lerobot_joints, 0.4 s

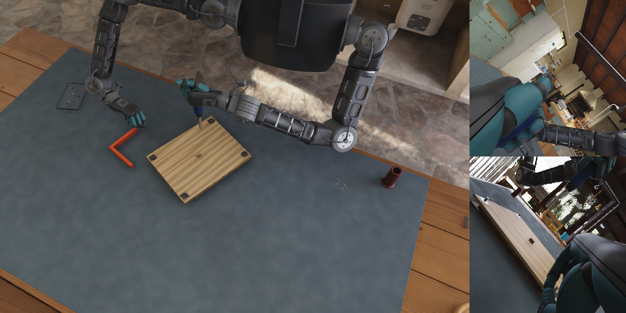R joints 23 99 -75 90 4 65 30, 324 -485 63, 33 39 -86, 17 87 46, 0, tips 18 38 106, 20 51 108, 6 44 67, -10 42 60. L joints 33 3 -62 110 72 -32 57, 268 -283 338, -67 -74 3, -74 67 -4, 0, tips 54 -100 78, 22 -39 75, 5 -39 76, -11 -36 74. Torso joints 317. Base. Camera 1037 94 1172, -52 -15 -84, -27 96 0
{"right_j1.pos": 23.4, "right_j2.pos": 99.0, "right_j3.pos": -74.6, "right_j4.pos": 90.1, "right_j5.pos": 3.7, "right_j6.pos": 64.9, "right_j7.pos": 29.6, "right_grip.pos": 0, "right_thumb_x.pos": 17.7, "right_thumb_y.pos": 38.3, "right_thumb_z.pos": 105.9, "right_index_x.pos": 19.8, "right_index_y.pos": 50.8, "right_index_z.pos": 107.9, "right_middle_x.pos": 6.4, "right_middle_y.pos": 44.0, "right_middle_z.pos": 67.3, "right_ring_x.pos": -9.6, "right_ring_y.pos": 41.5, "right_ring_z.pos": 59.5, "left_j1.pos": 32.7, "left_j2.pos": 2.6, "left_j3.pos": -62.1, "left_j4.pos": 109.7, "left_j5.pos": 72.5, "left_j6.pos": -31.9, "left_j7.pos": 56.9, "left_grip.pos": 0, "left_thumb_x.pos": 54.1, "left_thumb_y.pos": -99.8, "left_thumb_z.pos": 77.9, "left_index_x.pos": 21.9, "left_index_y.pos": -39.1, "left_index_z.pos": 75.2, "left_middle_x.pos": 4.7, "left_middle_y.pos": -38.9, "left_middle_z.pos": 76.0, "left_ring_x.pos": -11.1, "left_ring_y.pos": -36.3, "left_ring_z.pos": 74.0, "t1.pos": 316.8, "forward.pos": 0.0, "left.pos": 0.0, "turn_left.pos": 0.0}

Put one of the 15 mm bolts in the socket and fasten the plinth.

{"right_j1.pos": 24.7, "right_j2.pos": 95.7, "right_j3.pos": -73.3, "right_j4.pos": 91.3, "right_j5.pos": -0.4, "right_j6.pos": 71.0, "right_j7.pos": 19.0, "right_grip.pos": 0, "right_thumb_x.pos": 17.4, "right_thumb_y.pos": 40.3, "right_thumb_z.pos": 105.0, "right_index_x.pos": 19.9, "right_index_y.pos": 48.2, "right_index_z.pos": 106.3, "right_middle_x.pos": 6.3, "right_middle_y.pos": 44.0, "right_middle_z.pos": 67.2, "right_ring_x.pos": -9.6, "right_ring_y.pos": 41.5, "right_ring_z.pos": 59.4, "left_j1.pos": 32.9, "left_j2.pos": 2.6, "left_j3.pos": -62.1, "left_j4.pos": 109.7, "left_j5.pos": 72.2, "left_j6.pos": -32.2, "left_j7.pos": 57.1, "left_grip.pos": 0, "left_thumb_x.pos": 53.9, "left_thumb_y.pos": -99.8, "left_thumb_z.pos": 77.9, "left_index_x.pos": 22.4, "left_index_y.pos": -40.5, "left_index_z.pos": 70.5, "left_middle_x.pos": 4.8, "left_middle_y.pos": -41.5, "left_middle_z.pos": 71.3, "left_ring_x.pos": -11.2, "left_ring_y.pos": -37.4, "left_ring_z.pos": 70.9, "t1.pos": 316.9, "forward.pos": 0.0, "left.pos": 0.0, "turn_left.pos": 0.0}
